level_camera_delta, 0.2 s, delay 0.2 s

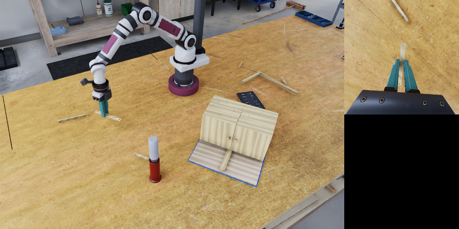R -305 816 912, -4 100 -3, 41 5 91, 12. Camera 880, 1 67 74, 100 -1 0

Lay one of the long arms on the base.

R549430463493508504489
